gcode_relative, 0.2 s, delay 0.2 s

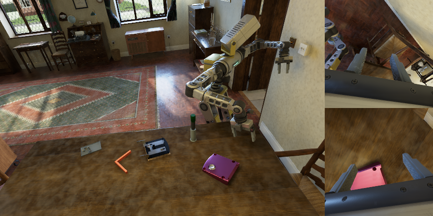R 400 -494 187, 26 5 -96, 96 -7 26, 100. L 396 294 283, 25 -33 -91, 89 -28 35, 52. Base. Camera 616 -1348 987, -59 58 -57, 75 65 -11

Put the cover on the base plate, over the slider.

T1 G91 G1 X-0.4 Y-30.8 Z-14.4 A-4.5 B0.5 C7.0 S100.0
